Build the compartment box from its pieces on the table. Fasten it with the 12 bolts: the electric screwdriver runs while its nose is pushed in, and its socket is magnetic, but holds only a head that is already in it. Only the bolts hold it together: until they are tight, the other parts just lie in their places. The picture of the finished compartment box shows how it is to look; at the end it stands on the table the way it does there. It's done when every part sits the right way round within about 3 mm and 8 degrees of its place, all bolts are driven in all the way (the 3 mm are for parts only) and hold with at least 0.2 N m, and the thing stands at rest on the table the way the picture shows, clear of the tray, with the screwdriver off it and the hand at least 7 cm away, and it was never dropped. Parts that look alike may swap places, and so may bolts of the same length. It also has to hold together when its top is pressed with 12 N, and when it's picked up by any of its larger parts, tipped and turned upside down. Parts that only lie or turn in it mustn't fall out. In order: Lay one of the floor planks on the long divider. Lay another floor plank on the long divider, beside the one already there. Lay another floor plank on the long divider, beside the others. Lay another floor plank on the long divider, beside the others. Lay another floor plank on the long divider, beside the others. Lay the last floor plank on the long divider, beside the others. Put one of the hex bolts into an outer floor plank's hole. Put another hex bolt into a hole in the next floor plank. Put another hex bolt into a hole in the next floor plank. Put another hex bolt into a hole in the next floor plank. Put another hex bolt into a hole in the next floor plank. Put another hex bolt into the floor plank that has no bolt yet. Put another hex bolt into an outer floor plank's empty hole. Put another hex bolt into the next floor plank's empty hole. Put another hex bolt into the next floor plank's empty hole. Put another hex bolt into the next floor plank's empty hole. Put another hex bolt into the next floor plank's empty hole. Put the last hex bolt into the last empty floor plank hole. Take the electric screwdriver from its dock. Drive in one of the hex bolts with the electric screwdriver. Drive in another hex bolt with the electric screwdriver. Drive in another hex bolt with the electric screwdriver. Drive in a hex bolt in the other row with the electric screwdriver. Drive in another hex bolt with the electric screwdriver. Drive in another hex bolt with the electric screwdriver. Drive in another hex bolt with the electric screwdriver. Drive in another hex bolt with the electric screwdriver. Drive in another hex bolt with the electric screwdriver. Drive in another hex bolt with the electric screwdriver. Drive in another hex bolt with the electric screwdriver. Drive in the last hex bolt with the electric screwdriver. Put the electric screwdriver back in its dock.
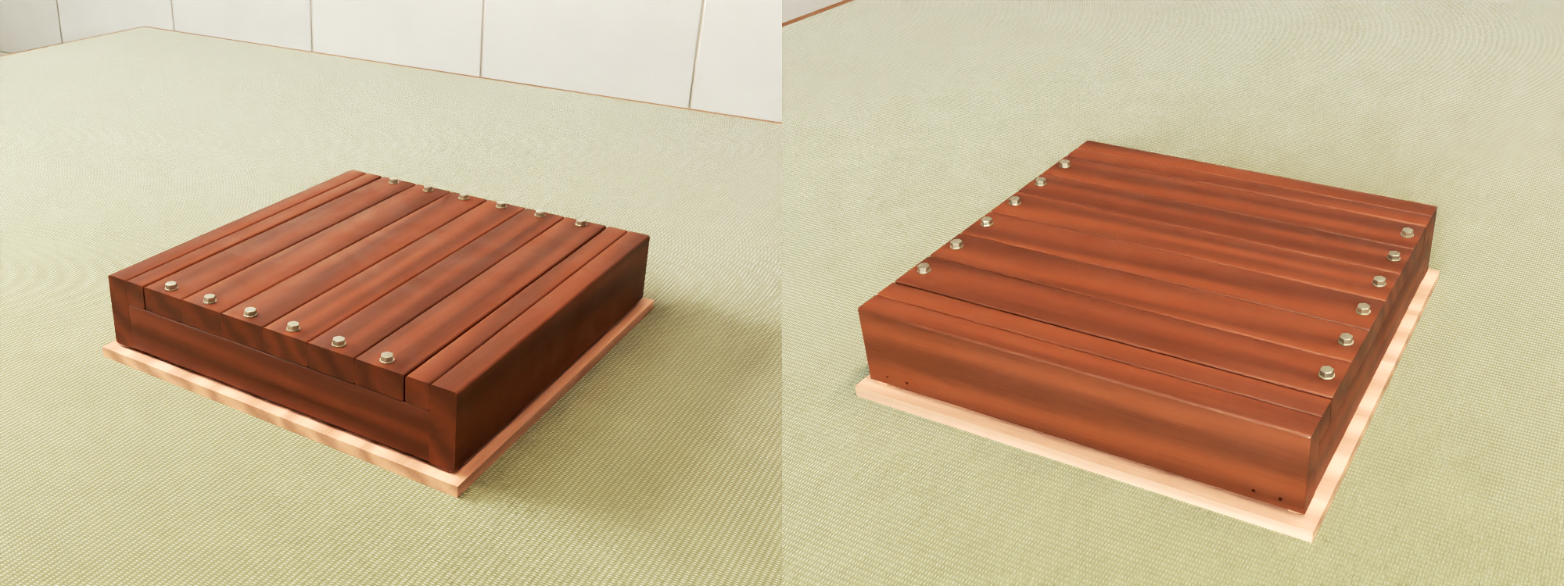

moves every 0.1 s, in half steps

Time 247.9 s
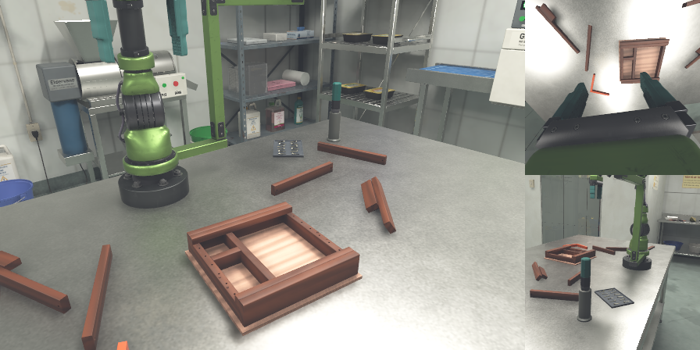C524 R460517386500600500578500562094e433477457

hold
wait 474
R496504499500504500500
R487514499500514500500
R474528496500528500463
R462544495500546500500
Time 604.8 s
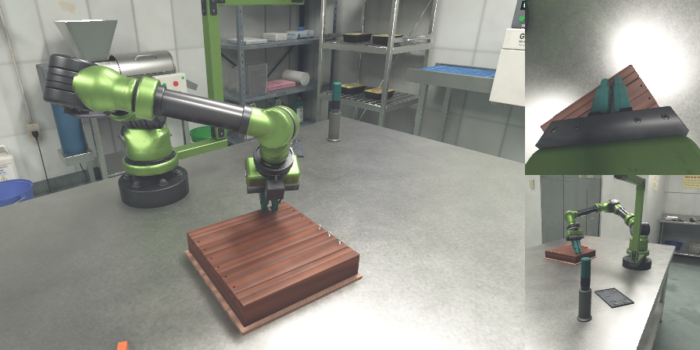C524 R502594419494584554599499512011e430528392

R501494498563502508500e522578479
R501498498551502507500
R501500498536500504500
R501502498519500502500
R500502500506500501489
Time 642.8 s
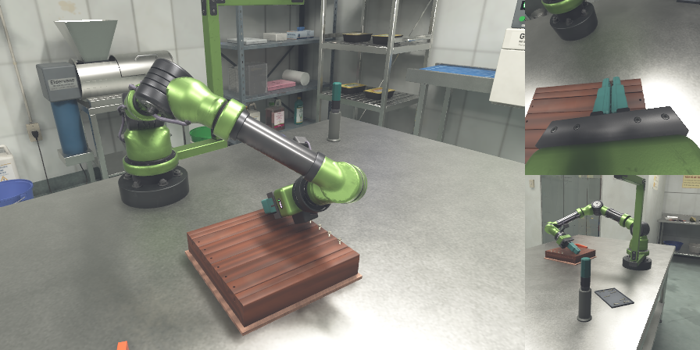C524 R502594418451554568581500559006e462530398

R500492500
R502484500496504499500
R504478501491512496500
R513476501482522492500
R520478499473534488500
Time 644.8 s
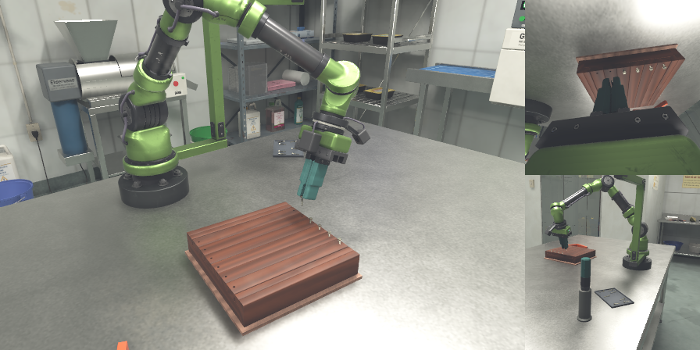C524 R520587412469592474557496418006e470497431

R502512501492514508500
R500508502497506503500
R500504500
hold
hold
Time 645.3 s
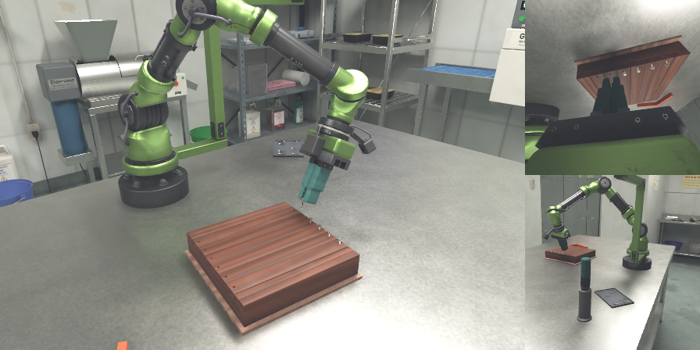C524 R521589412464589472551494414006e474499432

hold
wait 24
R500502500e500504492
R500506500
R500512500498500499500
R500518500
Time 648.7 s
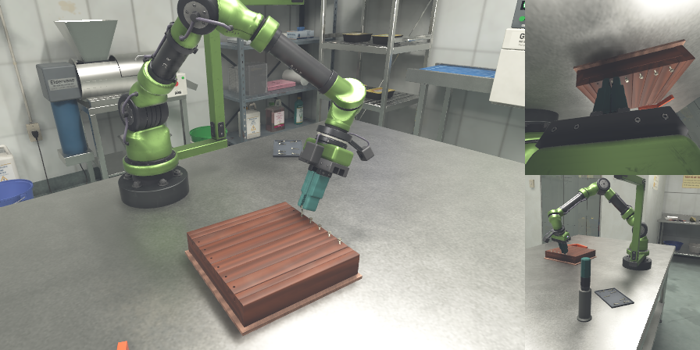C524 R520593413465589471551492415006e474501431

R500504500
hold
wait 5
R500502500
R500504500
R500506500
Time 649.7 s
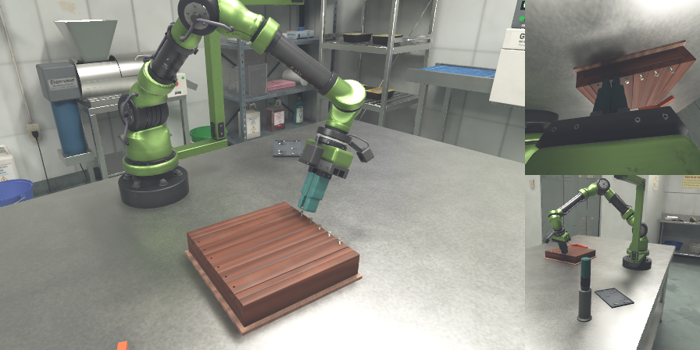C524 R520594413465589471551492415006e475501430

R500508500
R500508500
R500508500
R500506500
R500506500498500500514
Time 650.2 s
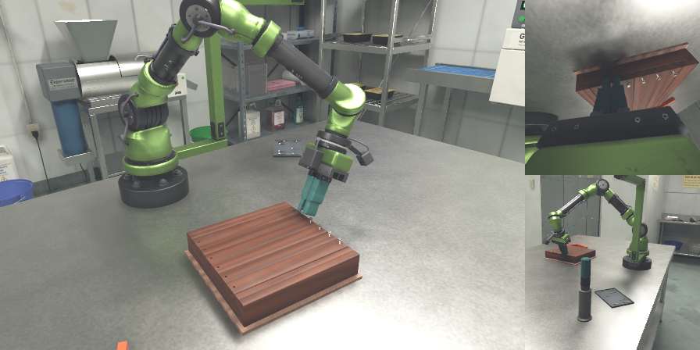C524 R520596413465589471551492415006e475502430

R500502500498500500505
hold
hold
hold
hold
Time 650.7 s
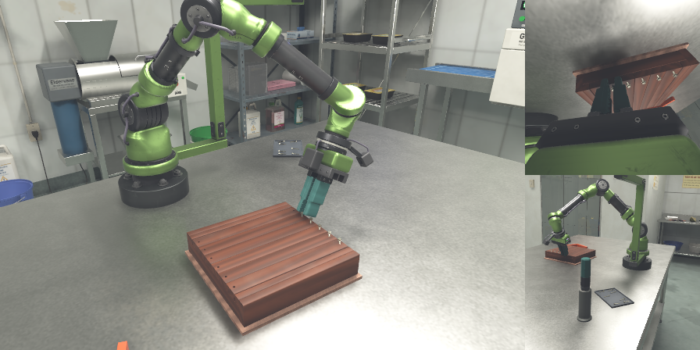C524 R520596413465589470551492415011e476502430

hold
hold
hold
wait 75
R500498500
R499492502502498500500
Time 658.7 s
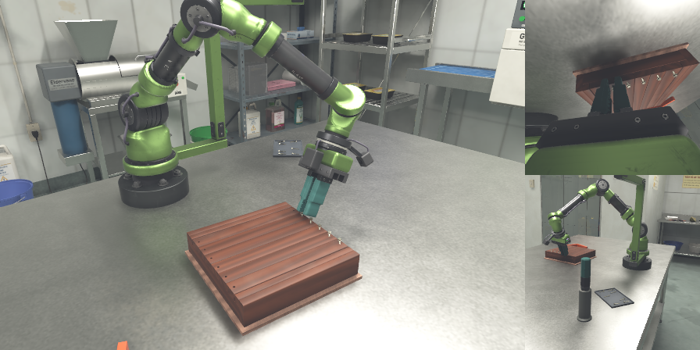C524 R520596413465589470551492415011e476502430

R501486512501494498500
R504482528501484498500
R509484547503472497500
R514492571505458495500
R517500589506448492500
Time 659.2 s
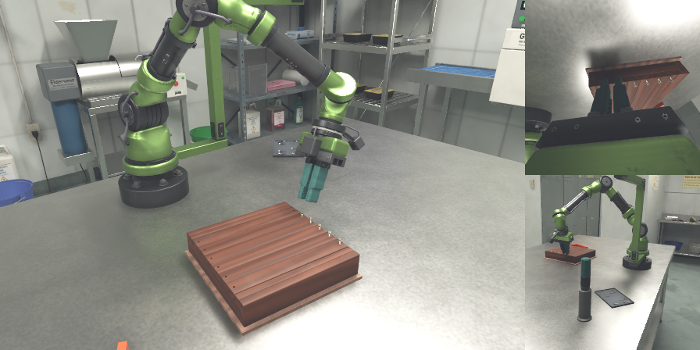C524 R522592422474590466567492426011e473497435

R517506599506442492500e491482523
R516508603507442494500
R514508605509442494500
R514506605511440493500
R512508606511442495500
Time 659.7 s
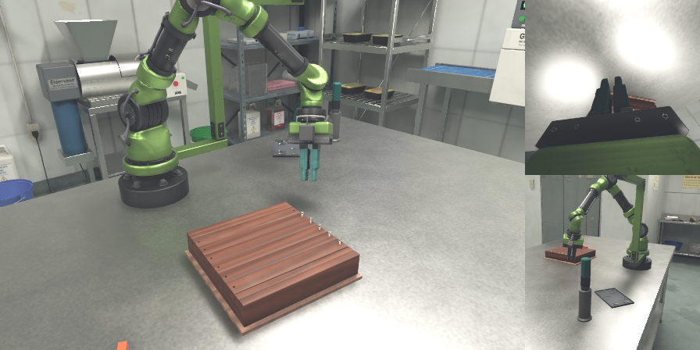C524 R526594450499594465595491471011e472493441

R510508606510442498500
R509508609510442500500e515506513
R507506609510442500500
R505508610512442499500
R503508610513444501500
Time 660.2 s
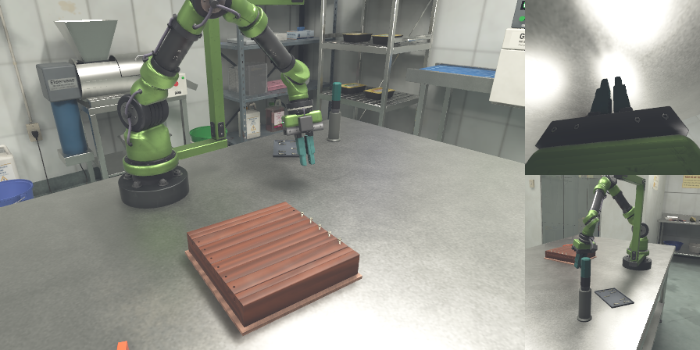C524 R529596479516596478597490523011e476495446

R501508609511444504500
R499506609509442504500e535526517
R497506612509442504500
R493508610509444504500
R491508611510444506500
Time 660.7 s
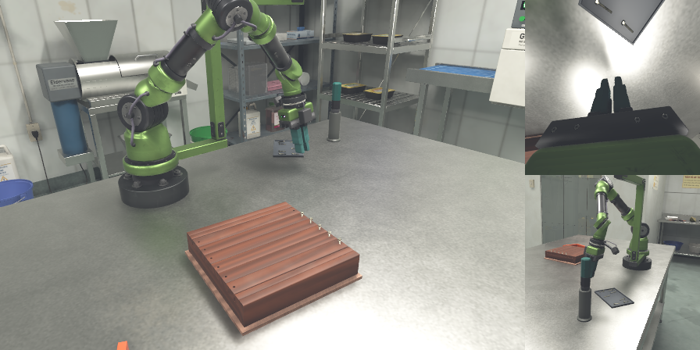C524 R528598508519598496572489568011e485501452

R489506609508442506500e540540532
R487506610508442508500
R484506608508444508500
R482506609506444509500
R481506605504444507500
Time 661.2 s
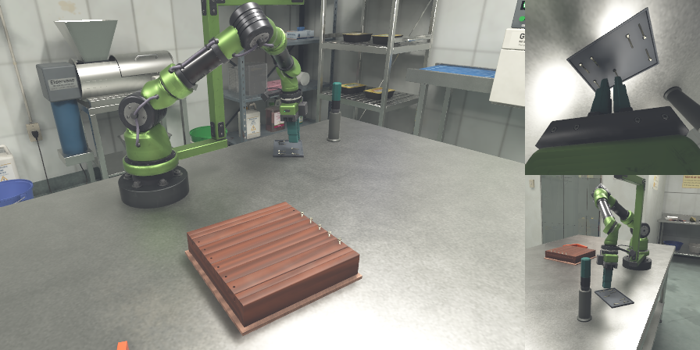C524 R524600538509599510529488595011e495512464

R483506592504448507500
R485504575504458507500e520542549
R490502554503470505500
R495502532502480501500
R499502515
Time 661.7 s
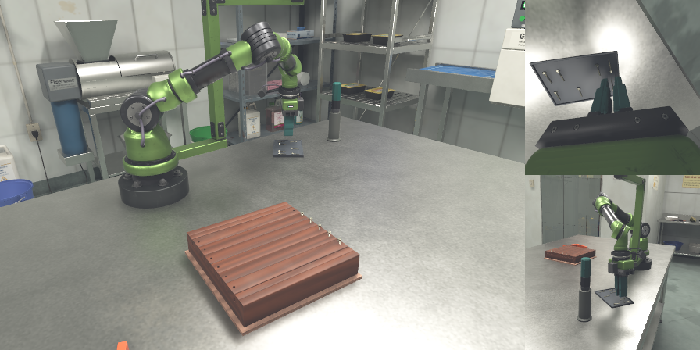C524 R521601555499599514496486599011e499521476

R499502504500498500500
R500500500
hold
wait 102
R502500500
R506496499
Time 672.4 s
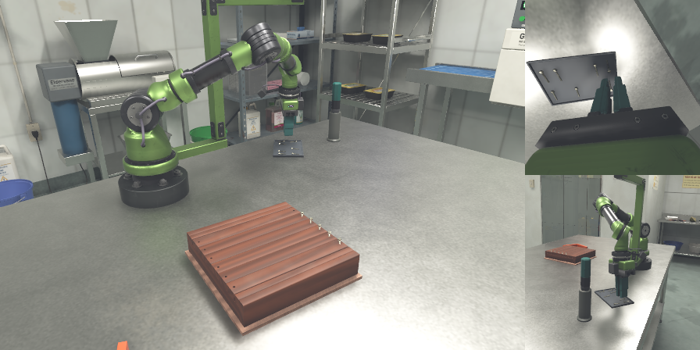C524 R521601556499599514495486599011e499521477

R514496499500502500500
R524498498
R530500497500504500500
R532500497
R531502499500504500500
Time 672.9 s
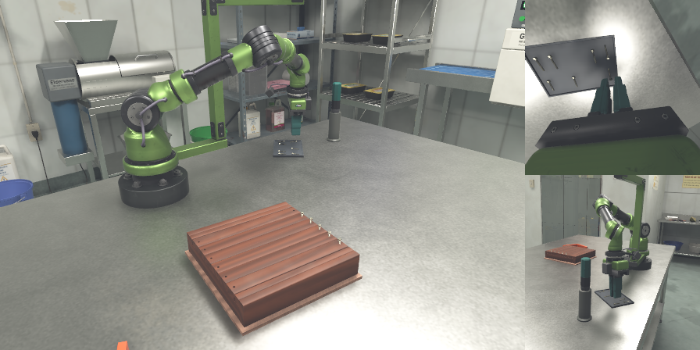C524 R528600555500599514498486599011e500522478

R527504500
R518504500
hold
hold
hold
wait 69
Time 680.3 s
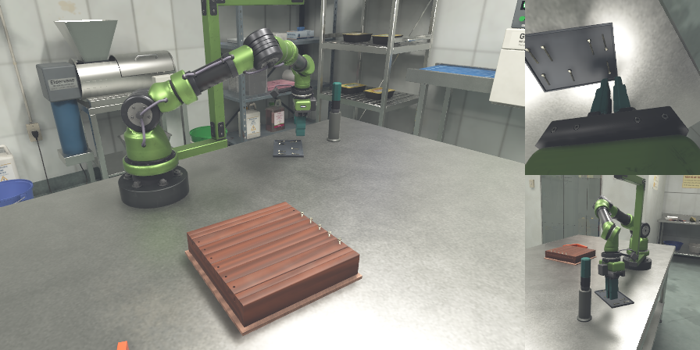C524 R531601555500599514499486599011e500524479

R498502499
R494504499
R488508501500498500500
R482514500500496500500
R477518499500494500500
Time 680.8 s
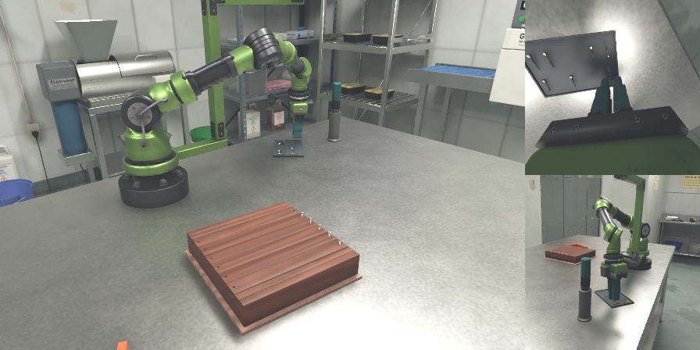C524 R528603555500599514497486599011e500524478

R478518501500494500500
R482516502
R490516500
R496512499500498500500
R498508499
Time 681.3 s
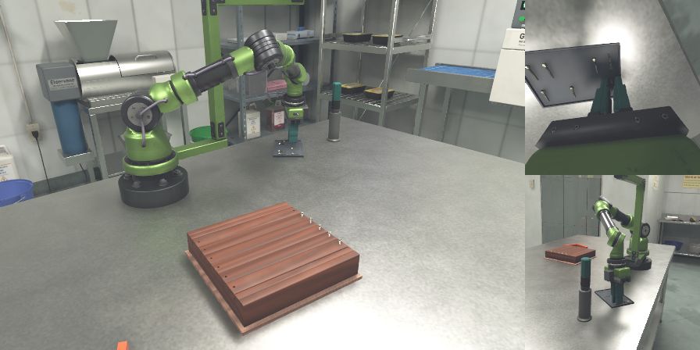C524 R524607555499599514494486599011e501525478

R500504500
hold
hold
R500500500500500500489
hold
hold
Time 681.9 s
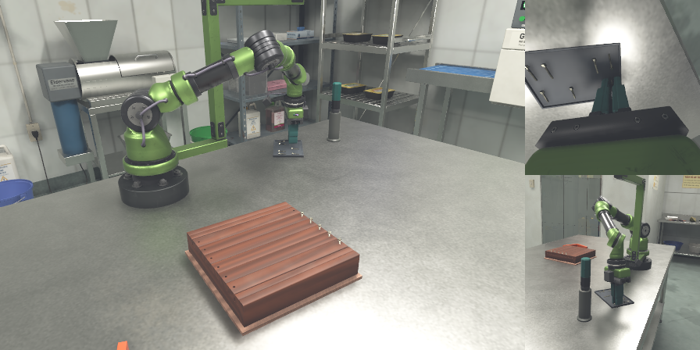C524 R524607555499599514494486599007e501525478

hold
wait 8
R500494500
R500488498
R499480488500504500500
R500476473500510500500e498484472
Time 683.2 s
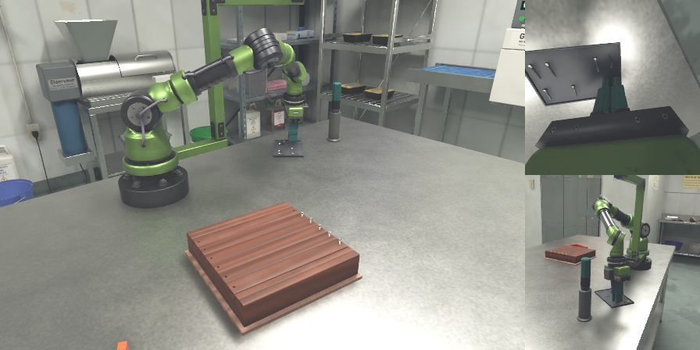C524 R524605554500599514495486599006e500523477

R498476449499516502500
R500480428498522500500
R500486412498528500500
R499490400496530501500
R498490394497532503500e474466422
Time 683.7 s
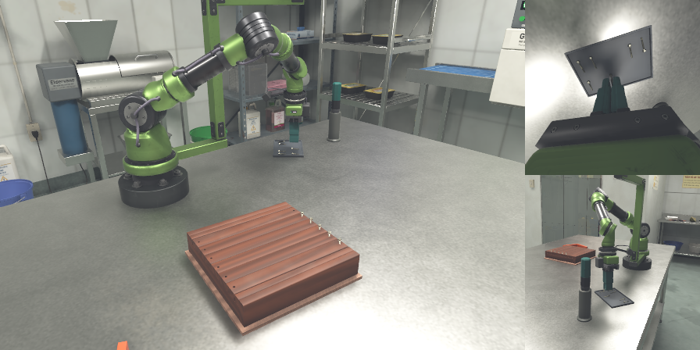C524 R524600534502599512516488598006e496514460

R494490395497532503500
R491492393496532501500
R492492393496532501500
R490492394497532503500e452472433
R488492394497532503500
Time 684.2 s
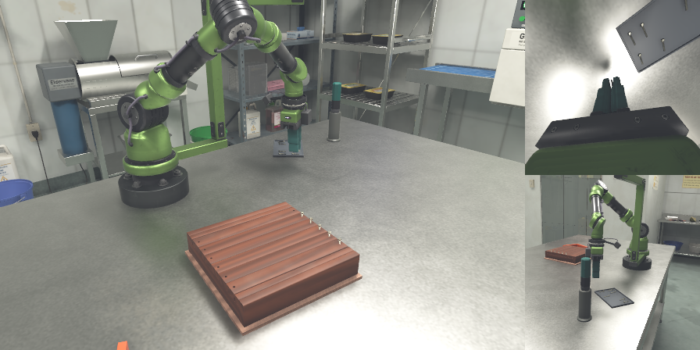C524 R522598506504600509544490589006e485505441

R488492394497532503500
R486494395497534503500
R484494395497534503500e438478453
R482492395497532503500
R480490396497532503500
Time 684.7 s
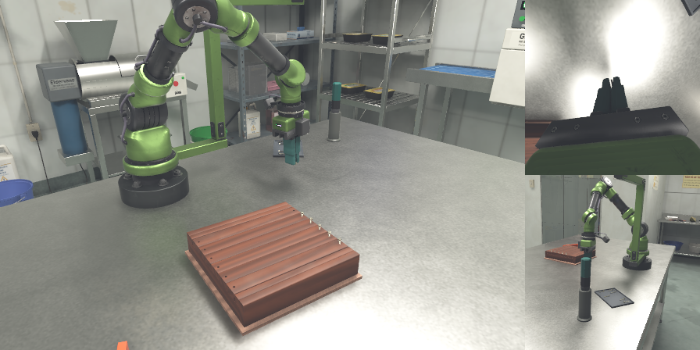C524 R518596478504600505569493572006e469498427

R478492396497534503500e433482468
R478492396497534503500
R476492397497534503500
R472492398497532503500e436488482
R470490398499534502500
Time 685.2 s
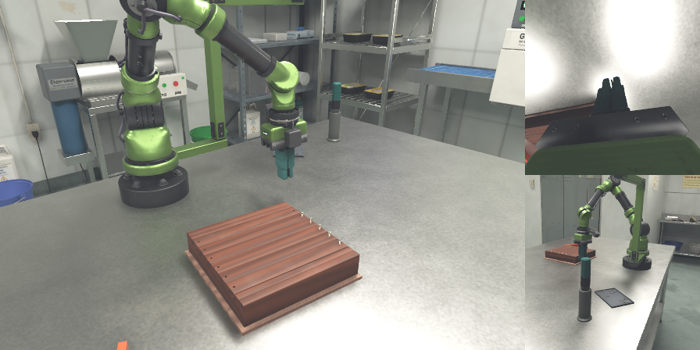C524 R512593450503600502588496547006e451494421

R470490398499534504500
R471490400497534505500
R472490408497532505500e457496494
R475492418499530502500
R479494437499522502500
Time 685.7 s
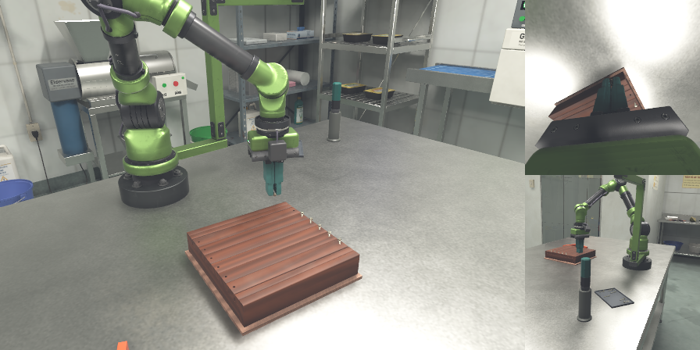C524 R504591425501600501598499519006e438493418

R486496458499514502500
R493498477500508500500
R498500490500504500500
R500500500
hold
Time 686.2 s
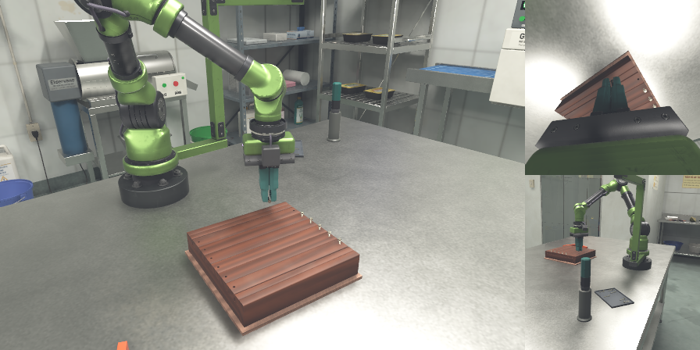C524 R502590419500600500599500512006e436493418

hold
hold
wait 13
R500504500
R500510500
R500516500
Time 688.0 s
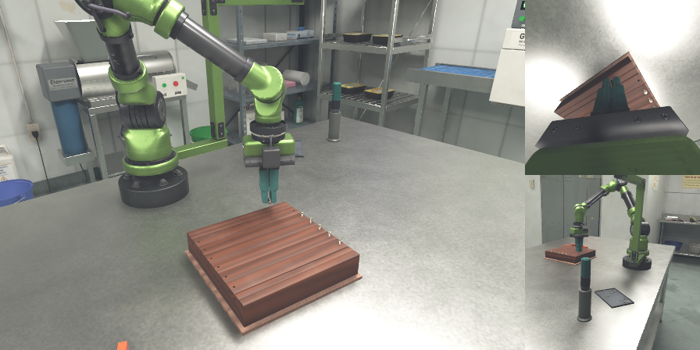C524 R502592419500600500599500512006e436493418

R501520498
R501520498
R500516500
R500510500
R500506500500500500514
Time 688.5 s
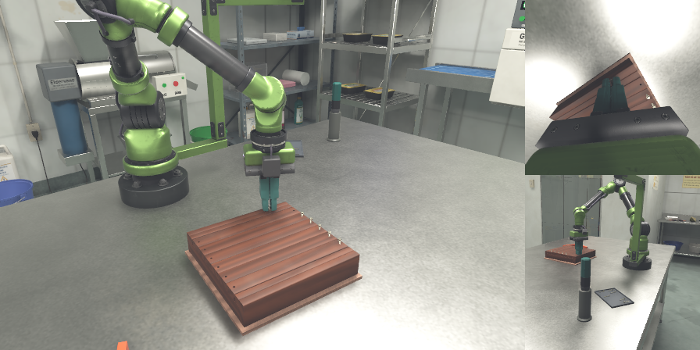C524 R502596419500600500599500512006e438494416

R500504500500500500505
R500502500
hold
hold
hold
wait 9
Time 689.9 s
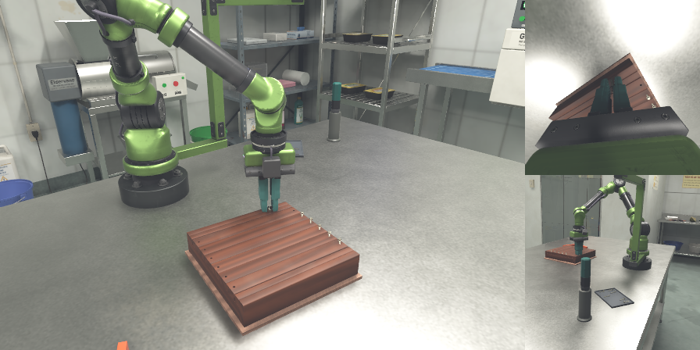C524 R502596419500600500599500512011e438495416

R500500500504500499500
R500498500513500501500
R500496500525500502500e485532460
R500494500542500505500
R500492500557500507500
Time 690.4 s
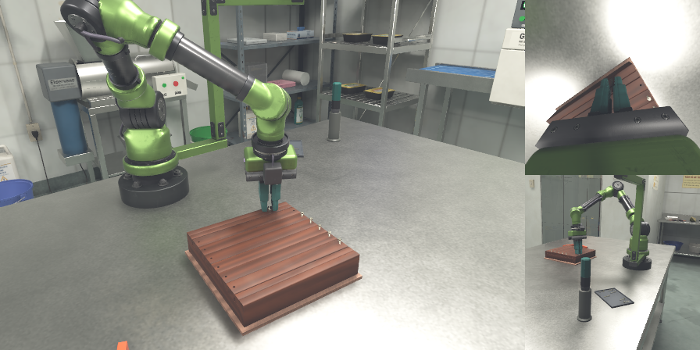C524 R502595419497597524599500512011e435501409

R501494498568502509500
R502496500572502508500e503598432
R500496498571500506500
R500496498565500505500
R501498498553500506500
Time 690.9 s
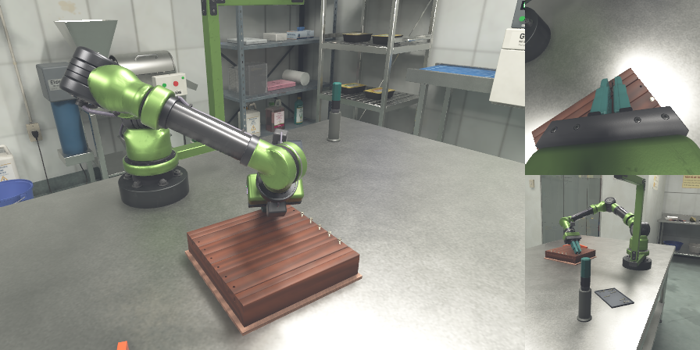C524 R503594418493565576599499510011e436525393

R500500498536500506500
R500502498519500502500
R500502498506500501489
hold
hold
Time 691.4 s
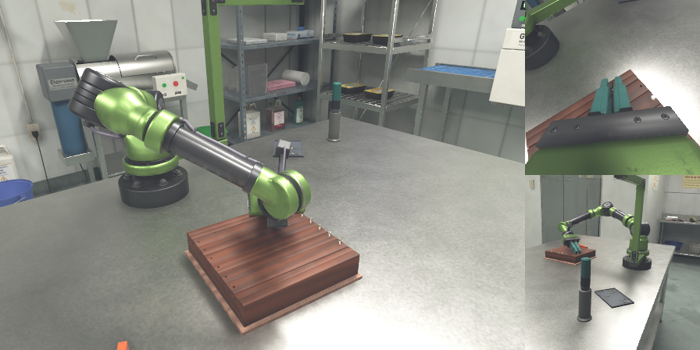C524 R503594418491554584599500510011e439532391

hold
hold
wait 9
R500500500
R500494500
R502486501496502501500
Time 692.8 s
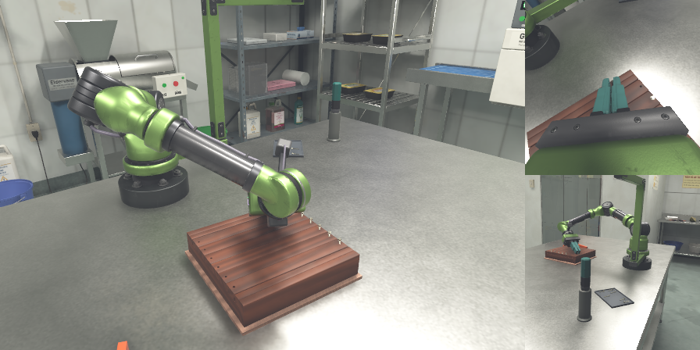C524 R503593418491555583599500510006e439532391

R507478503490508500500e483476506
R511476502478518501500
R516476500466528502500
R525480500456536504500
R529488499446542506500
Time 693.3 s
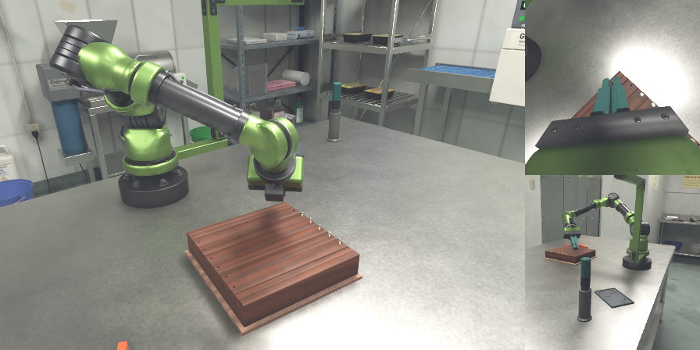C524 R507587418507576564599502487006e433518396

R528492498441546510500e493400567
R526494498440546514500
R524494496441548520500
R520496497442548526500
R518496498445548529500e574446589
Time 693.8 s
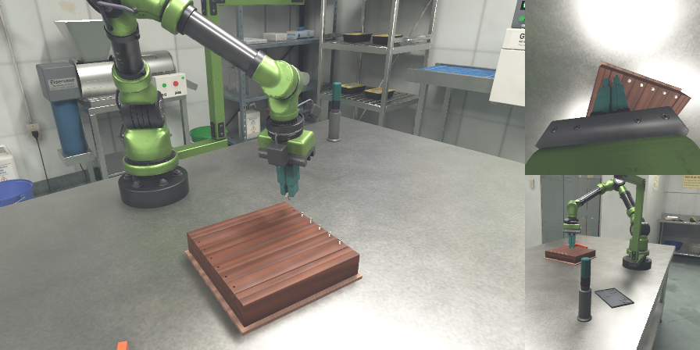C524 R513586418506599511584501446006e440493419

R516496498449548535500
R514498499453548538500
R511502502456544539500
R509506504463538535500
R507510504471530527500
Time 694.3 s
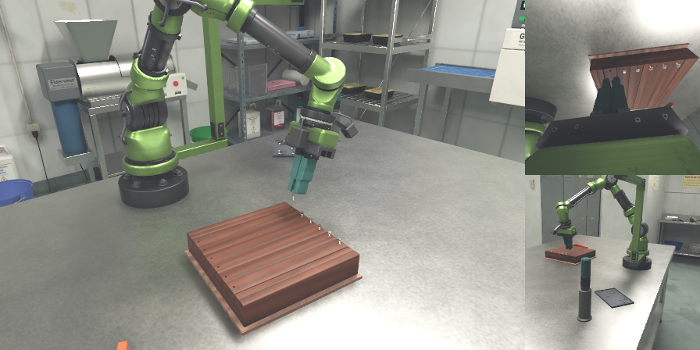C524 R516586418471593476557497418006e464493431

R505512503482520519500
R502512501490510511500
R500508502
R500504502
R500502500500500500500
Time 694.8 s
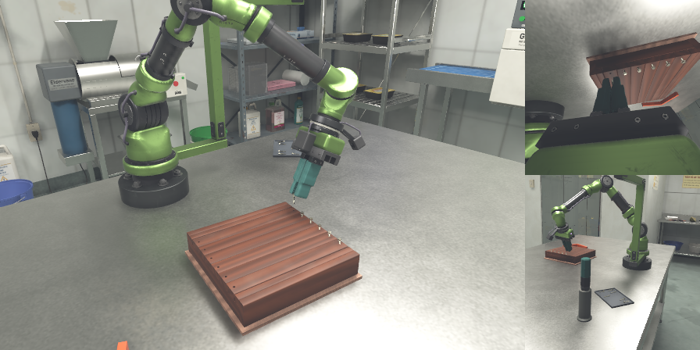C524 R517589418463589473552495415006e471497433

hold
R500500500
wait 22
R500504500
R500508502
R500512502502500501500
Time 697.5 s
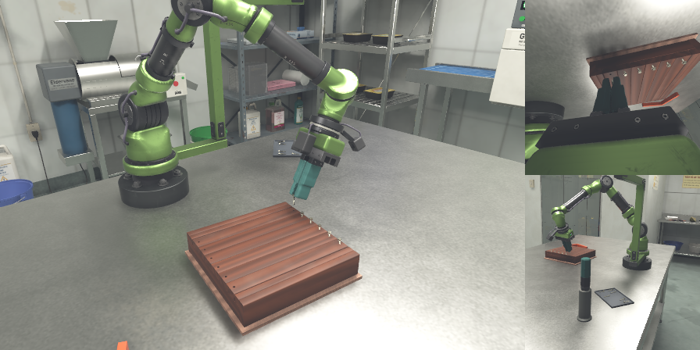C524 R517589418463589473552495415006e472497432

R500516500e507512486
R500514500
R500510500
R500508502
R500506500
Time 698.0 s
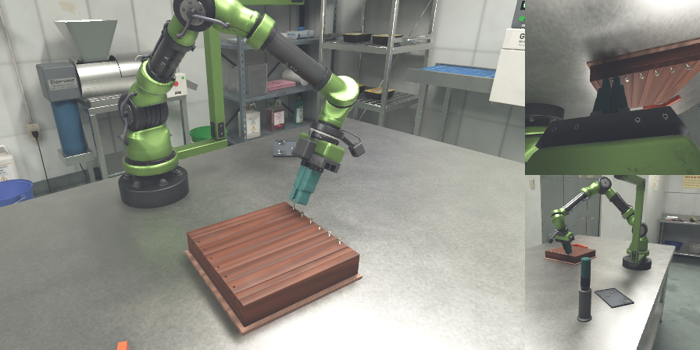C524 R517593419463589474552496415006e473499431

R500504500
R500504500
hold
hold
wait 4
R500502500
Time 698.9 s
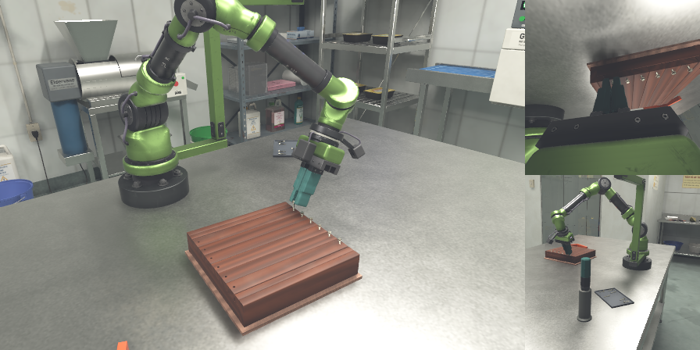C524 R517593419463589474552496415006e473500430

R500504500
R500506500
R500508500
R500508500
R500508500
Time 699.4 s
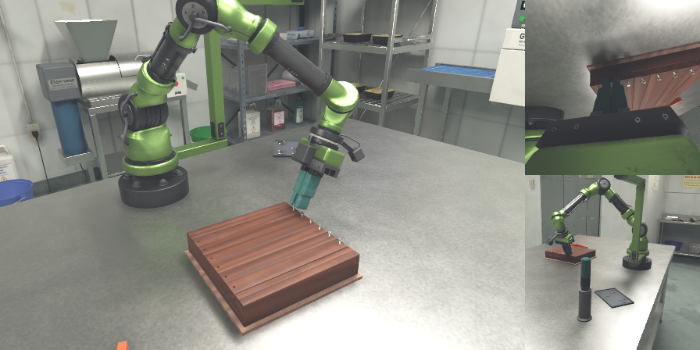C524 R517595419463589474552496415006e474500430

R500506500
R500504500502500500514
R500502500502500500505
hold
hold
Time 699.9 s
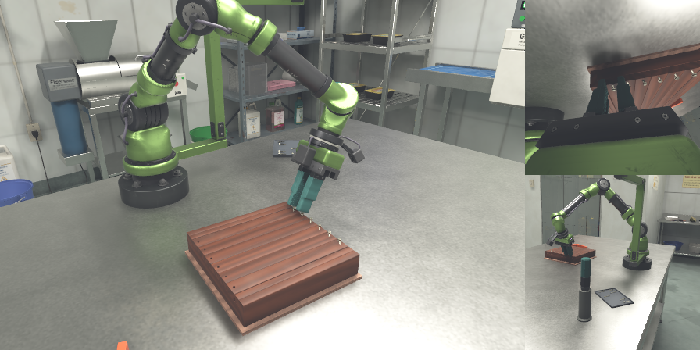C524 R517596419463589474552497414019e474501430

hold
hold
hold
hold
hold
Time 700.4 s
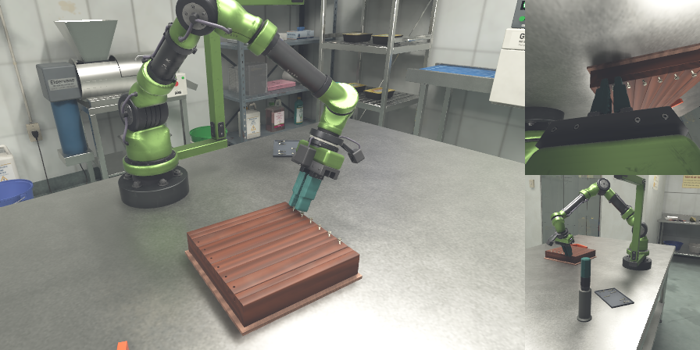C524 R517596419463589474552497414011e474501430

hold
hold
hold
hold
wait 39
R500494502
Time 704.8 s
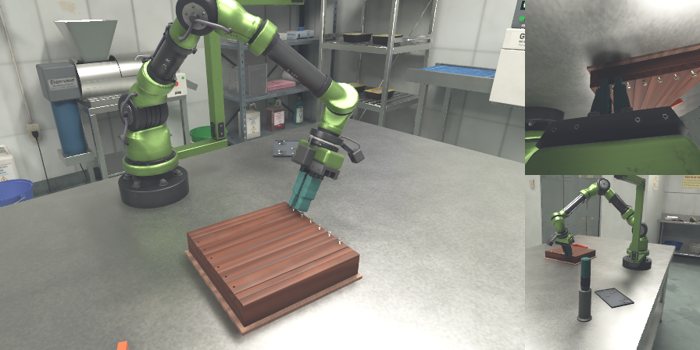C524 R517596419463589474552497414011e474501430

R503486505500498500500
R508482519500488500500
R513482536501476498500
R519488557503462495500
R526496574506452492500
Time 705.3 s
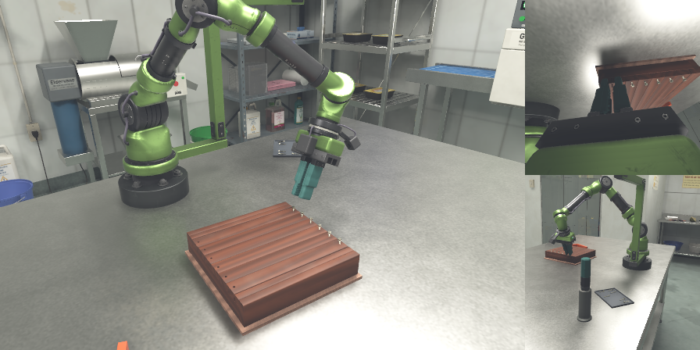C524 R520592426469590470565497424011e473498434

R529504588506444492500
R531508596506440492500e505494521
R529508600508438492500
R526508603511440493500
R524508603511442493500
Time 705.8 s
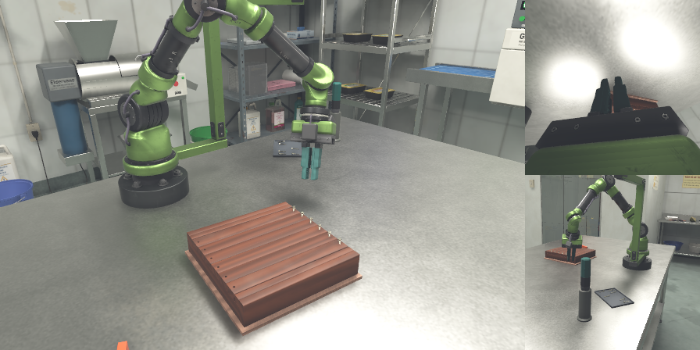C524 R527594451494594466595495469011e474496440

R520508604511442495500
R518508605512440497500e518508514
R514508605510440498500
R512508606510442498500
R509508609512444499500
